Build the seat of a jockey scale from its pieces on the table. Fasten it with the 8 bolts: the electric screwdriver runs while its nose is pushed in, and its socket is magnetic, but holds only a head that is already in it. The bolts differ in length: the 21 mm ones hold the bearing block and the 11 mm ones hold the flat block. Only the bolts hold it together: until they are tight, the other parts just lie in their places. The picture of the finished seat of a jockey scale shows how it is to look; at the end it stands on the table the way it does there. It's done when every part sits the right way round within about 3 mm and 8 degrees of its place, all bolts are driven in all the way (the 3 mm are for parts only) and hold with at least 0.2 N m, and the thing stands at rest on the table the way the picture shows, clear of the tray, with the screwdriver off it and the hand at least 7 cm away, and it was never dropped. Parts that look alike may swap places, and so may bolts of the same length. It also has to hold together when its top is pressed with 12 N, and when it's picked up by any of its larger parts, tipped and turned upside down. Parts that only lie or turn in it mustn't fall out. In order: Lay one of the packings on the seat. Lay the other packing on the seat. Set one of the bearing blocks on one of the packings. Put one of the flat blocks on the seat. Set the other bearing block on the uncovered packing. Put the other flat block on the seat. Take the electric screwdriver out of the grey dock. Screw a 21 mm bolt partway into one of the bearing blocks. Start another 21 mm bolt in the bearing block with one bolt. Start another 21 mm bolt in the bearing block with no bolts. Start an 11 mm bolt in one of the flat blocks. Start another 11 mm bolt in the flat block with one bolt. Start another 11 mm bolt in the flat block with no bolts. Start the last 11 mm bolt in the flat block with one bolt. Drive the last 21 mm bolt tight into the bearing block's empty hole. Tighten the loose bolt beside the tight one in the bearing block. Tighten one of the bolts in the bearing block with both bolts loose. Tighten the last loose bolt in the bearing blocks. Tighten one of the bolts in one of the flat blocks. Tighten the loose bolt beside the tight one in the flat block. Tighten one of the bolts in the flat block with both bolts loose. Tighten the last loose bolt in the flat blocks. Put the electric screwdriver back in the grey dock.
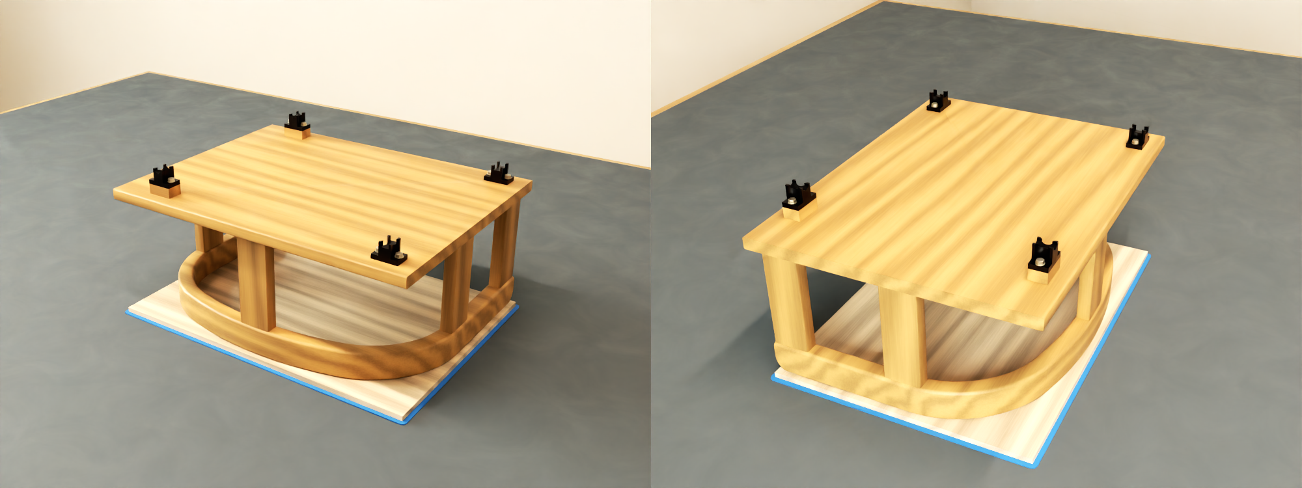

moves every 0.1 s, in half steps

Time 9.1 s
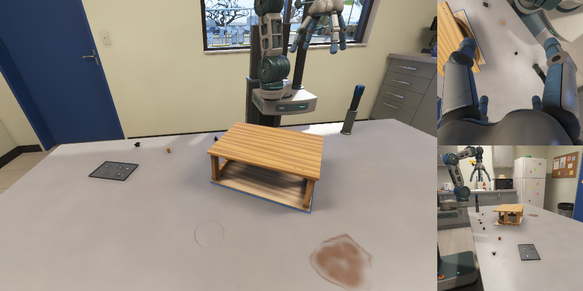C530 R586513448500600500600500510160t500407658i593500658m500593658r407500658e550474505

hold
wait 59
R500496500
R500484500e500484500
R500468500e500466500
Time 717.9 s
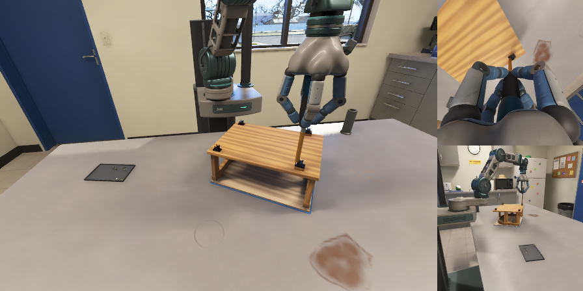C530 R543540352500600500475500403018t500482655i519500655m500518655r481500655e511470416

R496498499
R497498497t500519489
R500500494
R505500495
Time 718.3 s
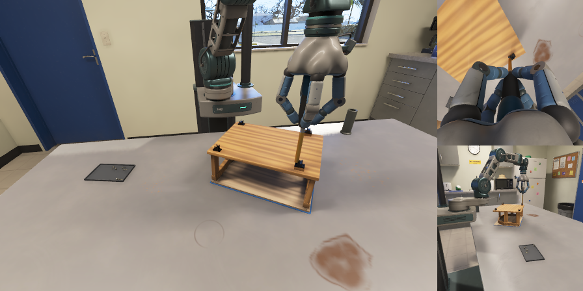C530 R543540351500600500475500403018t500482655i519500655m500518655r481500655e511470416

R506500498
R504500501
R501502504
R499502504
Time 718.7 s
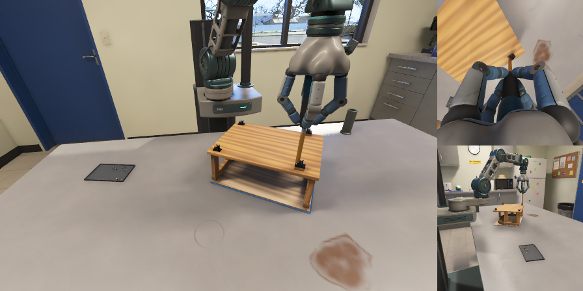C530 R544540351500600500474500403018t500482655i519500655m500518655r481500655e512470416

hold
hold
hold
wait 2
R499504498
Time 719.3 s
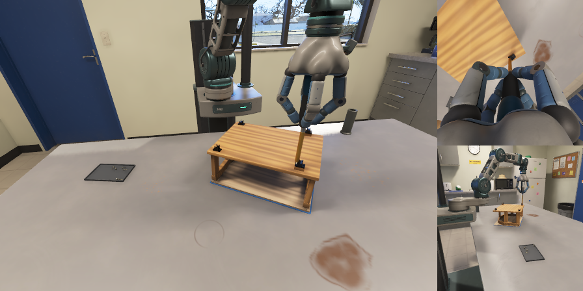C530 R544540352500600500475500403018t500482655i519500655m500518655r481500655e512470416

R499506498
R500508500
R500508500
hold
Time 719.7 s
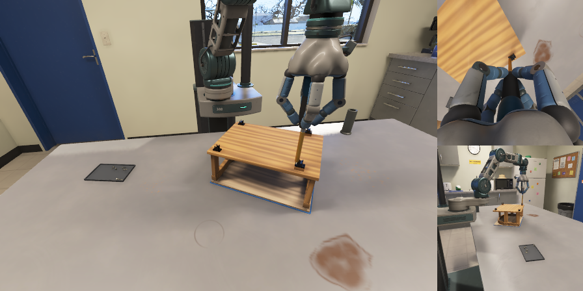C530 R544541352500600500475500403018t500482655i519500655m500518655r481500655e512470416

hold
hold
hold
hold
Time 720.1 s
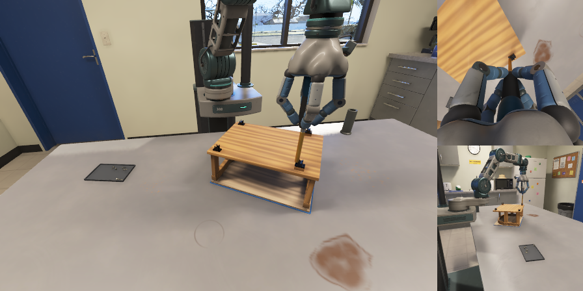C530 R544541352500600500475500403018t500482655i519500655m500518655r481500655e512470416

hold
hold
hold
hold
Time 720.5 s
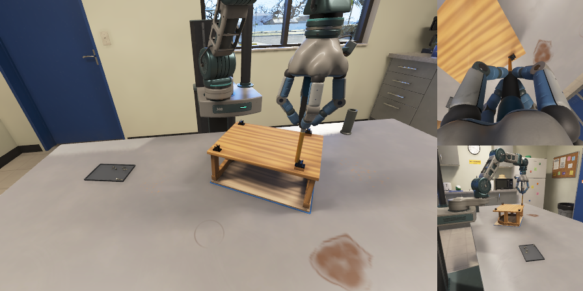C530 R544541352500600500475500403018t500482655i519500655m500518655r481500655e512470416

hold
hold
hold
hold
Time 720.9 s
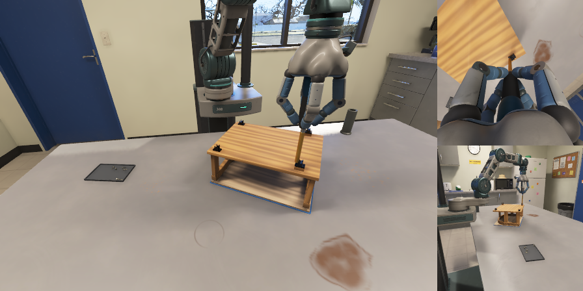C530 R544541352500600500475500403018t500482655i519500655m500518655r481500655e512470416

hold
hold
R500506500
hold
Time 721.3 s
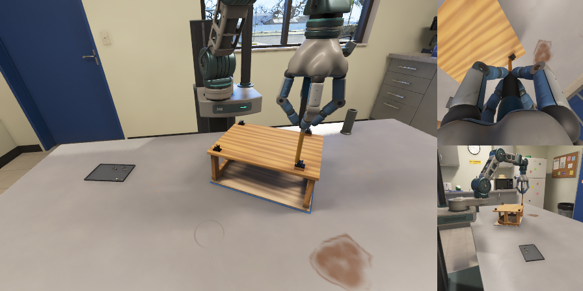C530 R544541352500600500475500403018t500482655i519500655m500518655r481500655e511470416

R500506500
R500508500
hold
R500508500
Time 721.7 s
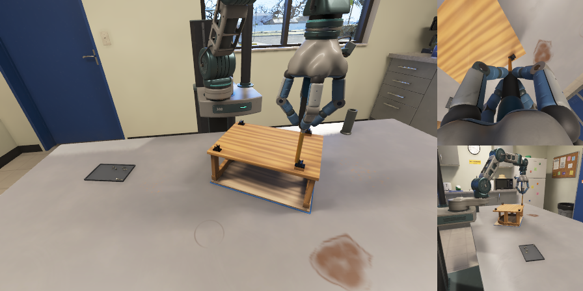C530 R544541352500600500475500403018t500482655i519500655m500518655r481500655e511470416

hold
hold
hold
hold
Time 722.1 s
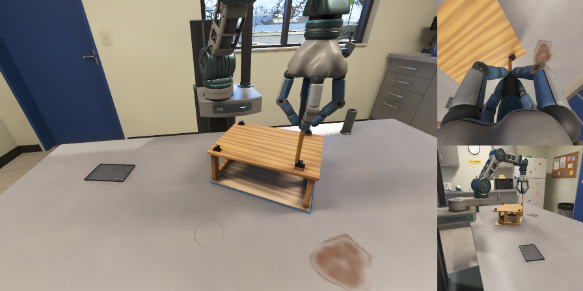C530 R544541352500600500475500403018t500482655i519500655m500518655r481500655e511470416

hold
hold
hold
hold
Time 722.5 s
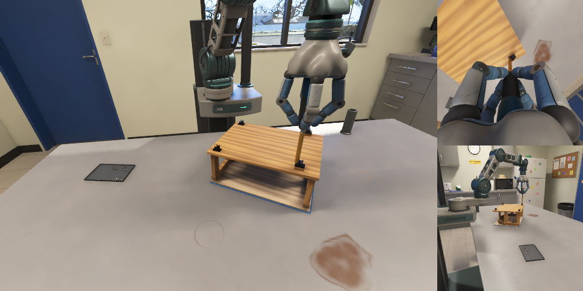C530 R544541352500600500475500403018t500482655i519500655m500518655r481500655e511470416

hold
hold
hold
hold
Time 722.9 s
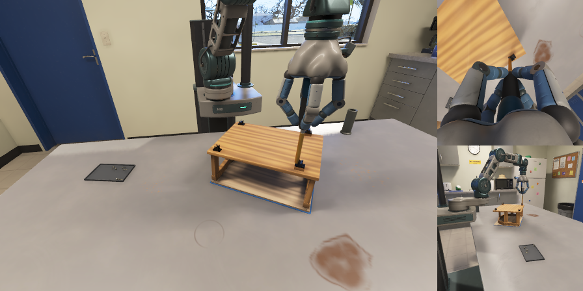C530 R544541352500600500475500403018t500482655i519500655m500518655r481500655e511470416

hold
Rm500468478
hold
hold
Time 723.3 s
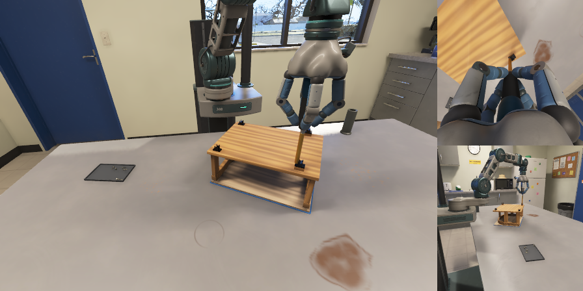C530 R544541352500600500475500403018t500482655i519500655m500518655r481500655e511470416

R500502500
R500496500
R499488502
R497480503
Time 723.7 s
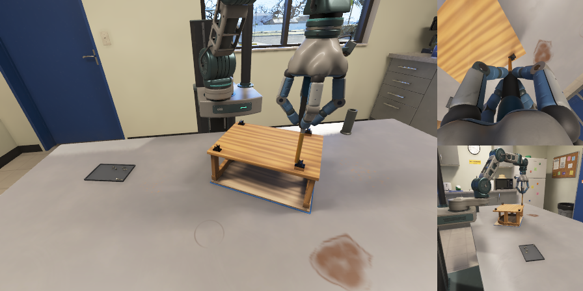C530 R543540352500600500475500403018t500482655i519500655m500518655r481500655e511470417

R497474503
R498478501
R501486498
hold
